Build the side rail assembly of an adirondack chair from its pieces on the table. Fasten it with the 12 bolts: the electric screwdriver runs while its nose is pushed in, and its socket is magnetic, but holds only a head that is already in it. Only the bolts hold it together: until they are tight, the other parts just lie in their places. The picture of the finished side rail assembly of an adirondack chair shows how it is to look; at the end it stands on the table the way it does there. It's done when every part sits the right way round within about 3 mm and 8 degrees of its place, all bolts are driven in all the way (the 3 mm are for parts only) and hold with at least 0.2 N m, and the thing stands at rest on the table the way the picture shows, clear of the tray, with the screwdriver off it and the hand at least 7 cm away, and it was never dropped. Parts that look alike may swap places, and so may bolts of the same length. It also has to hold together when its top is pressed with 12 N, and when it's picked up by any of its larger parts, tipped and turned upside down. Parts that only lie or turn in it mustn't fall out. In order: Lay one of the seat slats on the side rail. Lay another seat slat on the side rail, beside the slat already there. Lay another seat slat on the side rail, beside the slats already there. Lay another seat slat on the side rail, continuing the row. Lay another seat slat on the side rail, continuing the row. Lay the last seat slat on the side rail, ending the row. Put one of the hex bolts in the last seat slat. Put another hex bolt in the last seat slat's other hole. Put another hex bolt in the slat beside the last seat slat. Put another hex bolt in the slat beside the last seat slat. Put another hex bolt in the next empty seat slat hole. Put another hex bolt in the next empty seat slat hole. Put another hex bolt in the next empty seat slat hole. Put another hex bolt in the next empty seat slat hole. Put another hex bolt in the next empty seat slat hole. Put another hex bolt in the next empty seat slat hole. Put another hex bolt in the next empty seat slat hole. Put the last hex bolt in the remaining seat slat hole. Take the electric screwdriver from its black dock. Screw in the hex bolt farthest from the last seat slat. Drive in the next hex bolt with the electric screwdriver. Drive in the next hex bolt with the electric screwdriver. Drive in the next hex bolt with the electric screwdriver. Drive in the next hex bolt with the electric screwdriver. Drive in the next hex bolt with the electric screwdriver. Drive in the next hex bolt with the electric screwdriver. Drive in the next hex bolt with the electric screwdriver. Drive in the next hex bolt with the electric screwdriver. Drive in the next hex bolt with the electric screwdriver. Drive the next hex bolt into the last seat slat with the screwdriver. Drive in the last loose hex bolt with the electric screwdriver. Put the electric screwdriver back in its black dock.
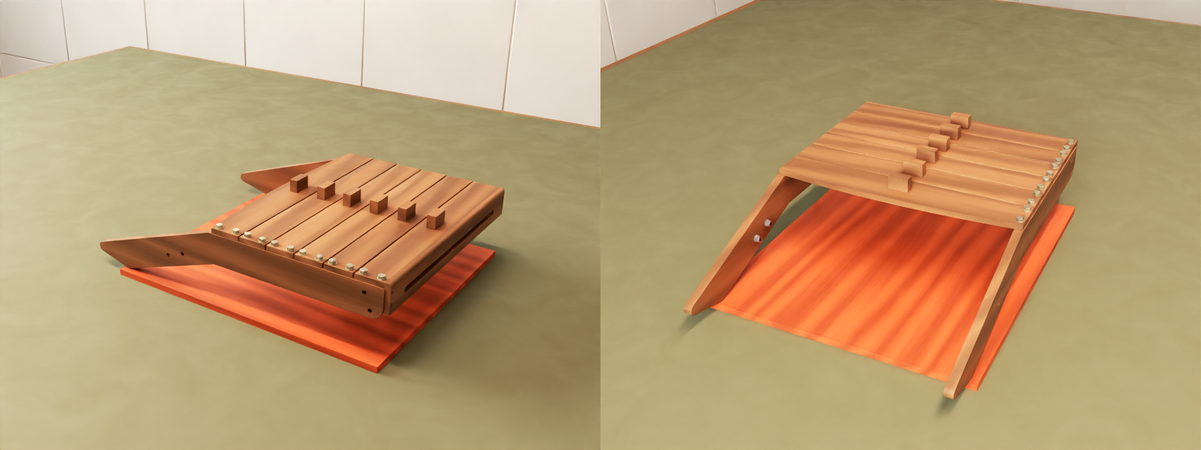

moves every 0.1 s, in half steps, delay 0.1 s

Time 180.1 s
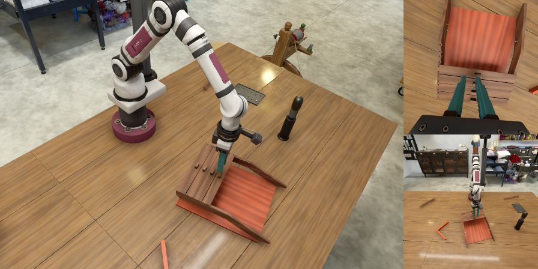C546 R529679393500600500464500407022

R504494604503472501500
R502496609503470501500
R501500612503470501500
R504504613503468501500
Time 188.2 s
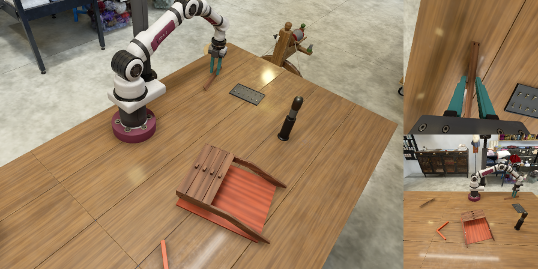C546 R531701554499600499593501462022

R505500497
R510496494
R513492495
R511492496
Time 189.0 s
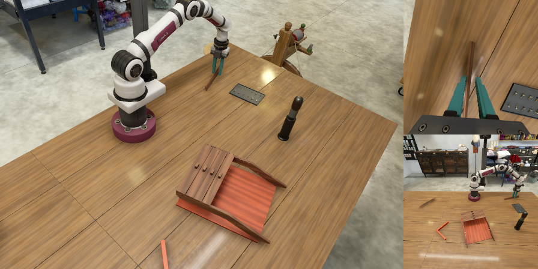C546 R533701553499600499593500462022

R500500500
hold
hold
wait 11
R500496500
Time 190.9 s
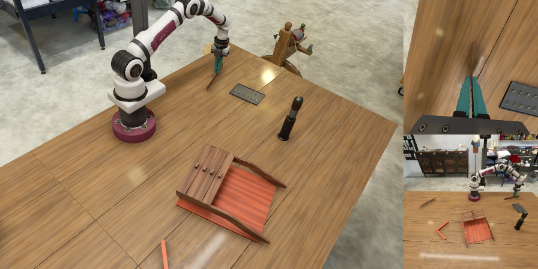C546 R533698552498600500593502463004

R493480435499486519500
R490488414499482523500
R488496398500478528500
R489500391499476531500
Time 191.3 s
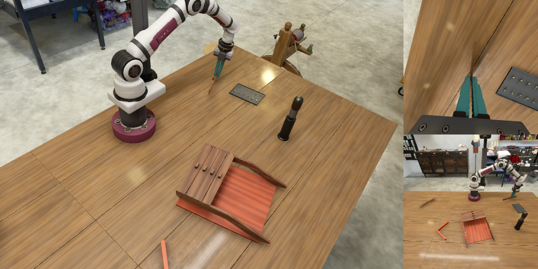C546 R532694539487599500595512472004

R488500390497476531500
R488500390497476531500
R489500387499476531500
R490502386499476531500
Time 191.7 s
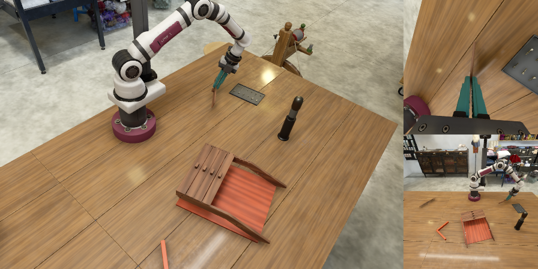C546 R530694513464593496593536490004

R489504387497474531500
R489502387497474531500
R490500389499474531500
R490500389499474531500
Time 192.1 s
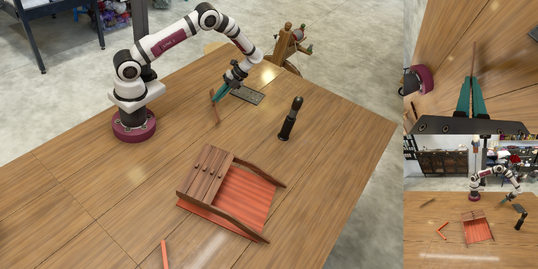C546 R528694489445583488583556507004

R489502391499476531500
R490508405499478526500
R492514422498482522500
R494520446497486515500
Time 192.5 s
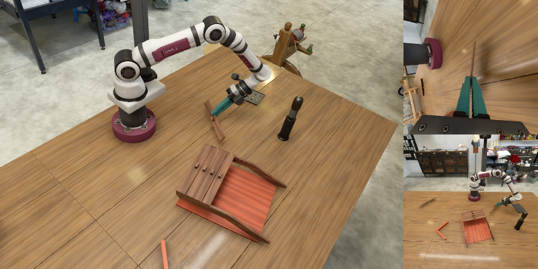C546 R526695467432571479568571520004

R497526467498492508500
R498524485
R500518496500498500500
R502512499
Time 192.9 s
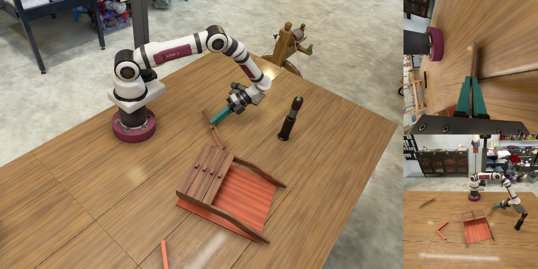C546 R525700461429566475563575522004

R502508499
hold
hold
hold
hold
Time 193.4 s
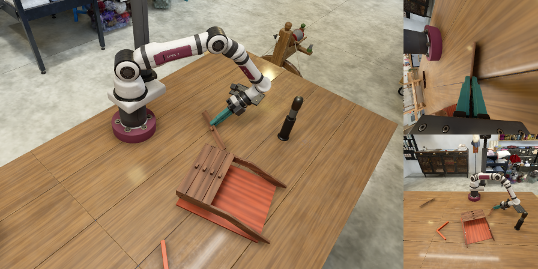C546 R525701461430567475563575522004

hold
R500500500500500500515
R500500500500500500506
hold
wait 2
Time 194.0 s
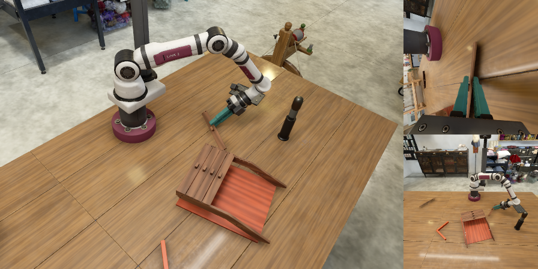C546 R525701461430567475563575522010

hold
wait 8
R503500501
R508498502
R515498506
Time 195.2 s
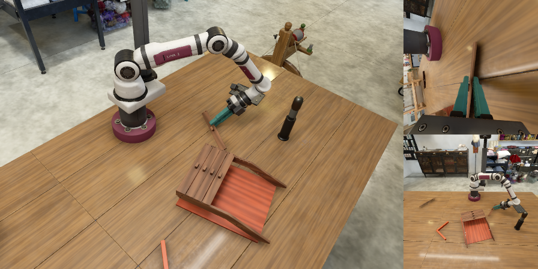C546 R525701461430567475563575522010

R520494507
R523488508499502498500
R522480506498508497500
R515476503495518491500
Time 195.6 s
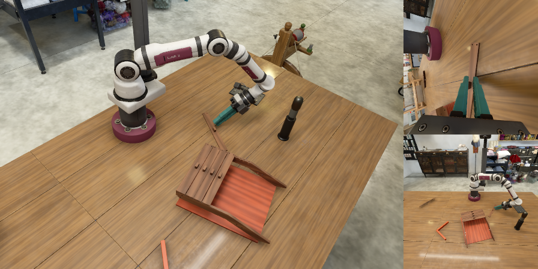C546 R529699463430567475563574522010

R510478497490530483524
R503484494487546473500
R497490490484558468500
R493494488483564466500
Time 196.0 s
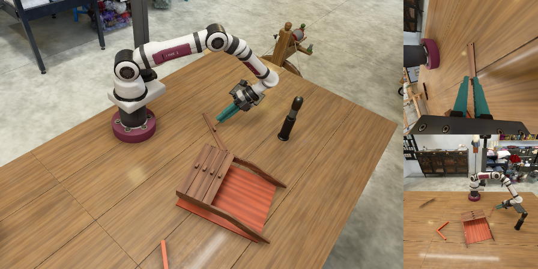C546 R531695462435574486575566501015

R493496488482566464500
R495496487481568462500
R495496487480568461500
R494496485480568461500
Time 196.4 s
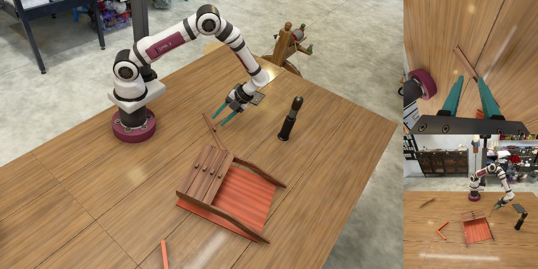C546 R530694460455589503579542455034

R492498486481566462500
R493500488483562466500
R494502490485554469500
R495506491488542475500
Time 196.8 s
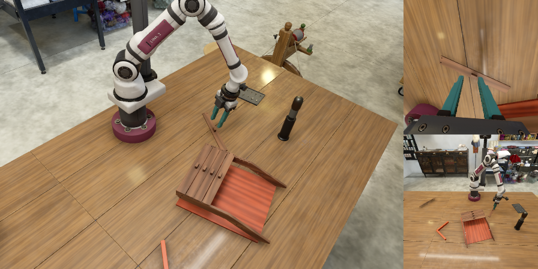C546 R528694458484599505554513417034

R497508495490530483500
R498510497495516491500
R499510498498508497500
hold
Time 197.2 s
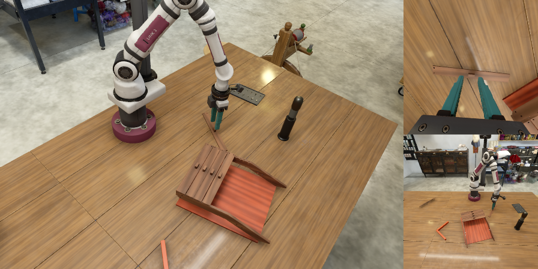C546 R527696457499600501534501406034

hold
hold
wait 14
R500502500
R502506499
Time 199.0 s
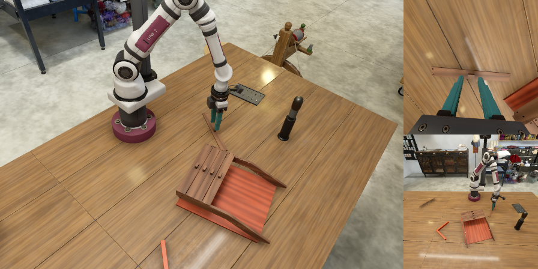C546 R527697456499600501533501406034

R502510499
R502516499
R503520501
R503520501
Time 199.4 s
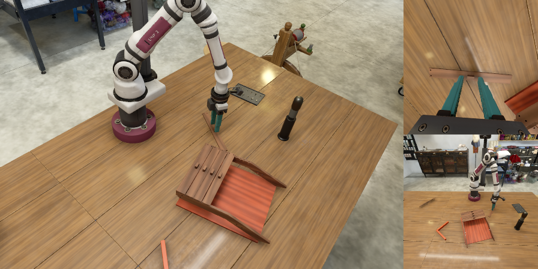C546 R528700456499600501533501406034

R500516500
R499512498
hold
R500502500
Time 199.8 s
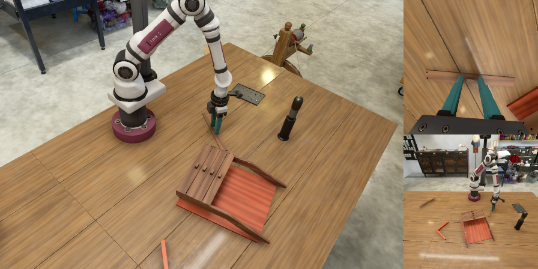C546 R528703456499600501533501406034

hold
R500500500500500500475
hold
hold
hold
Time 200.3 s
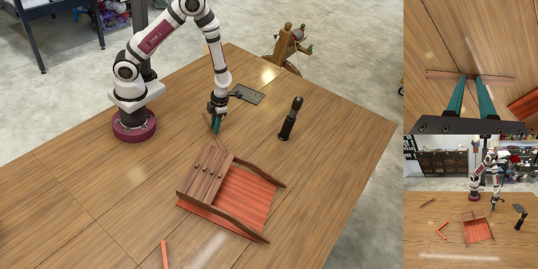C546 R528703456499600501533501406018

hold
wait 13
R500496500
R500490500
R501478497
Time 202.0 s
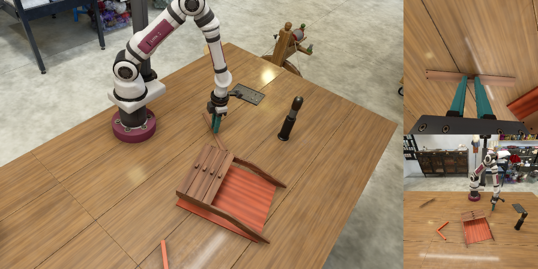C546 R528702456499600501533501406017

R502464495500502500500
R506446485500504500500
R509432474498508501500
R511422462498512501500
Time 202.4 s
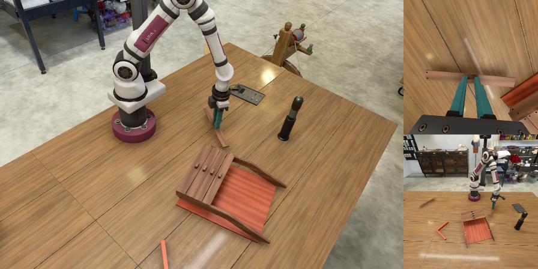C546 R528693454500600501531501405017

R511418450499516503500
R515428437499520503500
R517444424498524501500
R518462414498528501500
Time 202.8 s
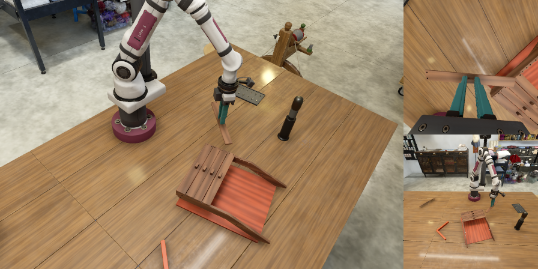C546 R531677442499600501518501402017

R516480403498530501500
R514492398497530499500
R512498395496530500500
R510502391496532500500
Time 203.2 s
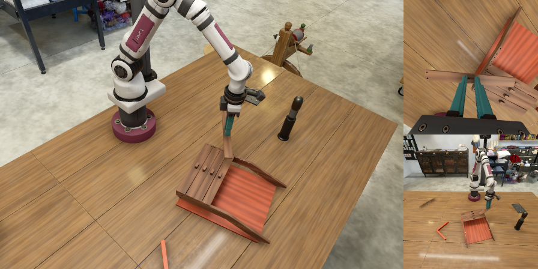C546 R534672422499600502496502400017

R505506391497532499500
R503510395497530499500
R498514395497530499500
R496522408497528499500
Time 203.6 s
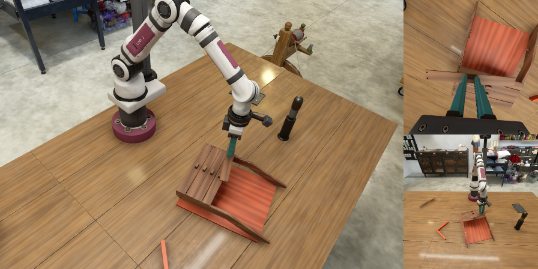C546 R536674399499600502473502404017

R496532424497522499500
R497536446497516499500
R497534467497510499500
R499526482
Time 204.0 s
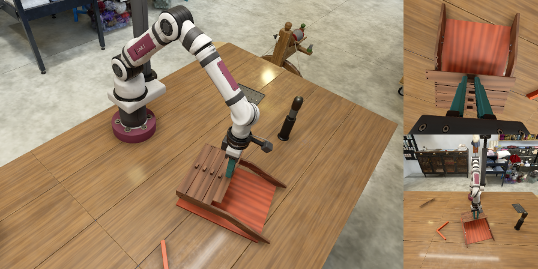C546 R535680385500600502459501409017

R501516493
R501508497
R500504500
hold
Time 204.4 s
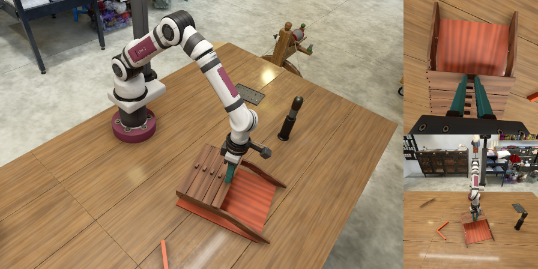C546 R535683383500600501458501409017

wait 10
R500502500
R500504500
R500506500
R500506500
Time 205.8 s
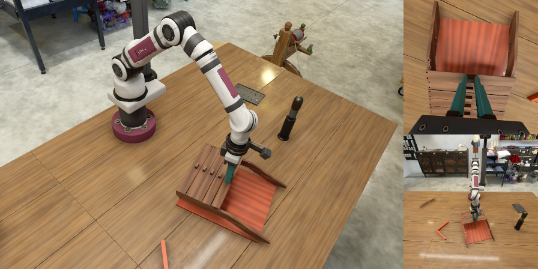C546 R535684383500600501458501409017

R498506501
R498504501
R498502501
hold
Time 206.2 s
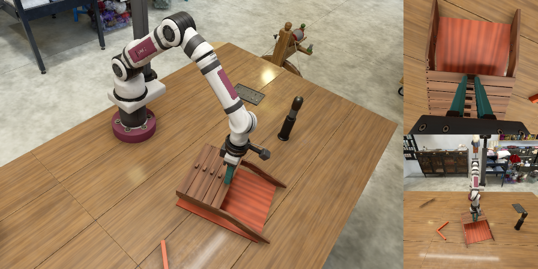C546 R535685384500600501458501409017

hold
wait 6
R500502500500500500517
hold
hold
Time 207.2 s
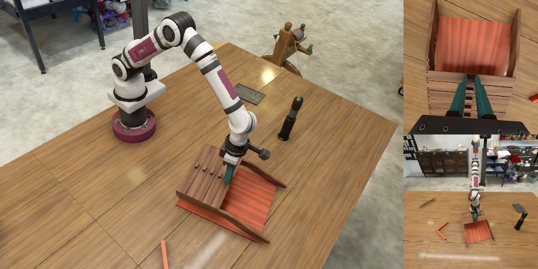C546 R535685384500600501458501409017

hold
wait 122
R500496500
R500492500
R500488500
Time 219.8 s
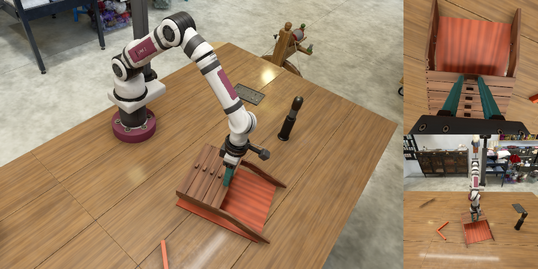C546 R535685384500600501458501409034

R495482498
R485476494500502500500
R468476488500506500500
R447480479497508499493
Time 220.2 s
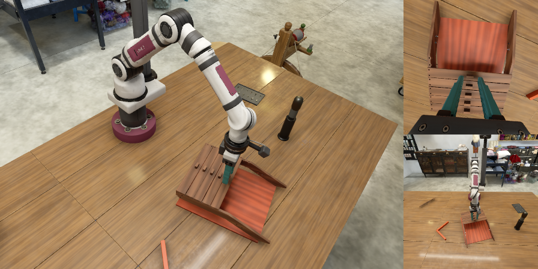C546 R533681383500600501458501409034

R425488473497512499500
R409492469497514499500
R401494467496514498500
R397496464495516498500
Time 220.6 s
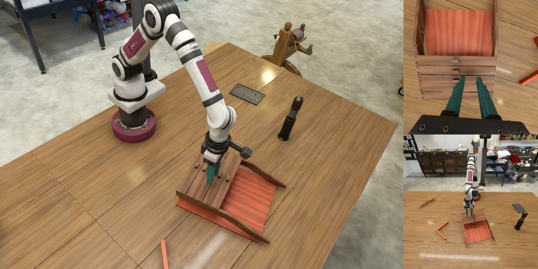C546 R518678378502600499450500413027

R399498463496516500500
R396500462497516499500
R397504464497516499500
R400508465496516500500
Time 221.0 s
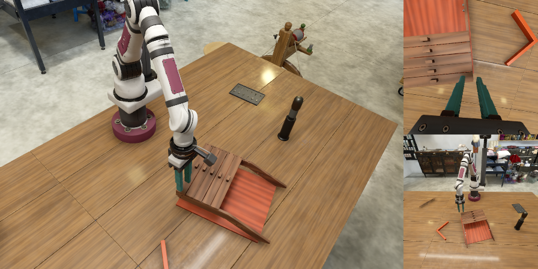C546 R496677370505600496441500420027

R400510465496516500500
R399510463496516500500
R399512463496516500500
R398514461496516500500
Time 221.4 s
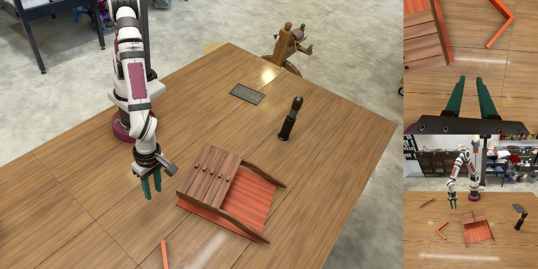C546 R475679363507600493432499427027

R398514461496516500500
R398514461496516500500
R398514461496516500500
R399514463496514500500
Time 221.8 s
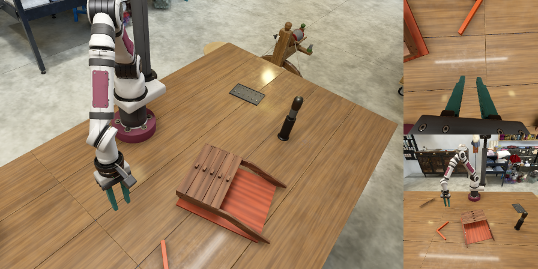C546 R456682355508599490424499435027

R399514463496516500500
R399514463496516500500
R399514463496516500500
R399514463496516500500
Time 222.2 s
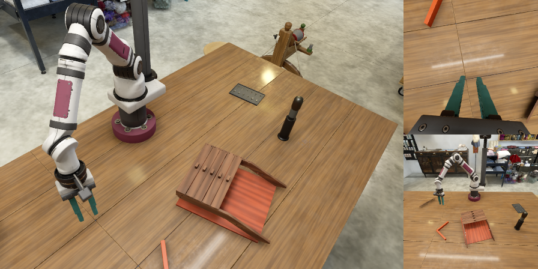C546 R432685347508599486417499445027

R399514463496516500500
R396514462495516498500
R398514461493516499500
R399512463494516501500
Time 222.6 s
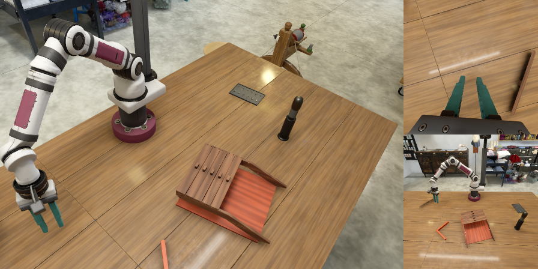C546 R411688339509598483411500455027

R399512463496516500500
R399514463495516498500
R401516464495516498500
R412518470496514500500
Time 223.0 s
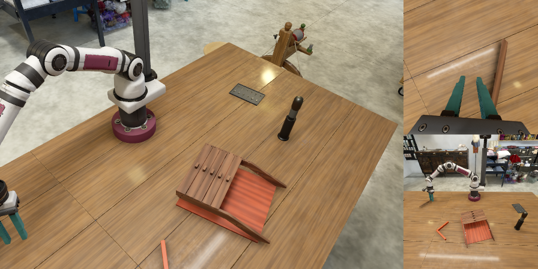C546 R389691331508597479406501465027

R428520474496510500500
R448520481496508500500
R471516489
R487510494
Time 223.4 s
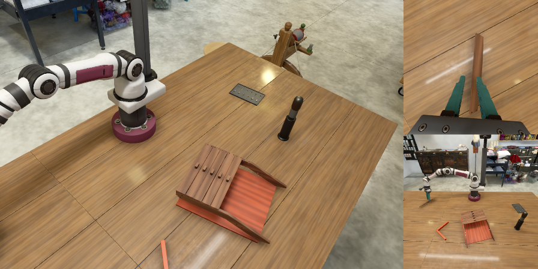C546 R374694326508597477404502473027

hold
R497502499
hold
hold
